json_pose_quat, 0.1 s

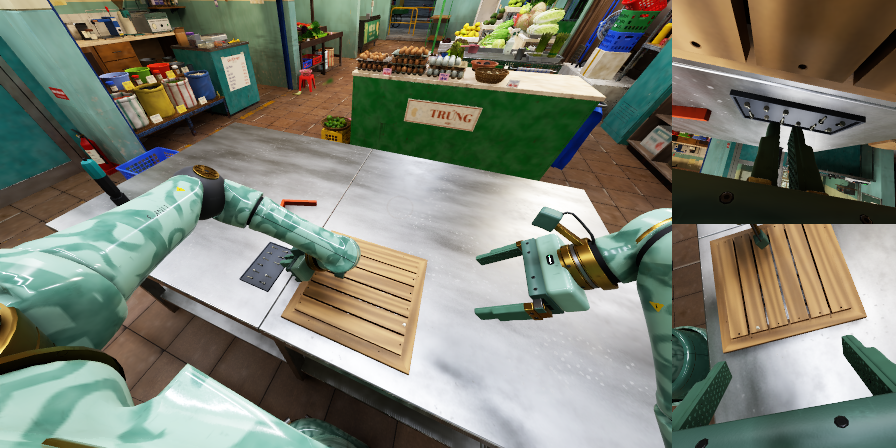R 460 -137 192, 1 59 -81, 100 -3 -1, 110. L 442 299 44, 4 79 -62, -100 5 0, 10. Base. Head 23 46. Camera 162 32 562, 64 27 -72, 39 -92 0
{"right": {"position": [0.460, -0.137, 0.192], "rotation": [0.217, -0.683, -0.662, -0.219], "gripper": 0.110}, "left": {"position": [0.442, 0.299, 0.044], "rotation": [0.317, -0.619, 0.652, 0.302], "gripper": 0.010}, "base": [0.000, 0.000, 0.000], "head": [0.404, 0.796]}

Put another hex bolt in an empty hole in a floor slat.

{"left": {"position": [0.442, 0.301, 0.042]}, "head": [0.406, 0.795]}
